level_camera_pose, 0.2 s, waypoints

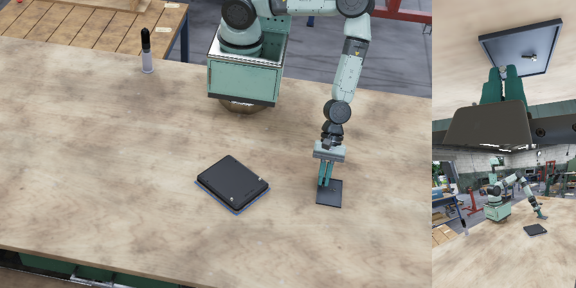R 376 1215 1104, -12 83 -54, 97 -1 -23, 8. Camera 1249, 2 69 72, 100 -3 0
R594804526488583446597499477008

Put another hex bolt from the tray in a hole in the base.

R582798526498595469595492471006
